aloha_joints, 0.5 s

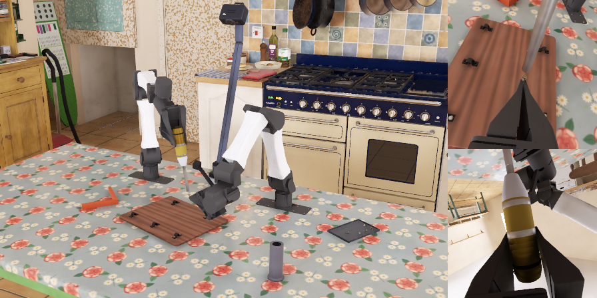R joints 48 -11 105 17 84 3, 330 35 1043, 54 77 -35, -80 60 9, 36. L joints 10 19 115 50 34 86, 336 82 856, -18 -81 -56, -98 22 1, 1. Camera 1764 1012 1600, -83 -47 -32, -49 87 -1
[0.179, 0.325, 2.012, 0.869, 0.597, 1.504, 0.02, 0.846, -0.193, 1.824, 0.299, 1.464, 0.051, 0.48]

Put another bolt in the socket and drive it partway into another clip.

[0.182, 0.337, 2.011, 0.870, 0.555, 1.501, 0.00, 0.846, -0.193, 1.824, 0.299, 1.464, 0.051, 0.35]
